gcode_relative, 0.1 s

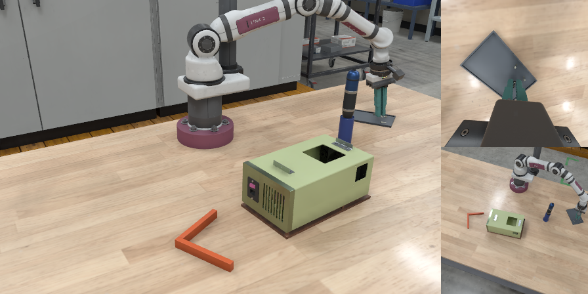R 165 558 28, 3 16 -99, 23 96 16, 6. Camera 1120 -579 583, -78 44 -44, 49 87 0

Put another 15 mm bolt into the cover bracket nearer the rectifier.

G91 G1 X2.2 Y-2.3 Z-0.2 A0.0 B0.0 C3.4 S0.0
